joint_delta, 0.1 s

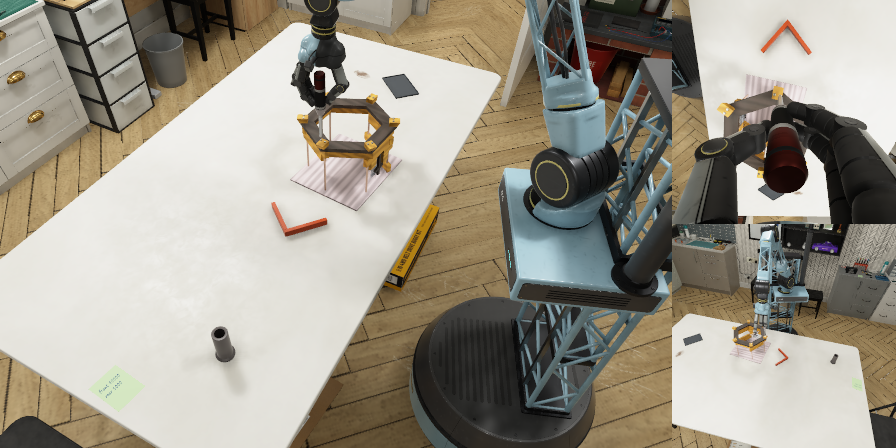R joints 53 26 38 99 -18 58 7, 661 -268 351, 5 -1 -100, 96 -28 5, 14, tips 0 -23 174, 30 12 175, 0 14 177, -30 95 176. Torso joints 505. Base. Camera 464 934 1154, 9 -67 -73, -99 -13 0

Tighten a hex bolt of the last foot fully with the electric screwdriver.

R501499501502501499499487t500519493i500486493m500482492r500500500
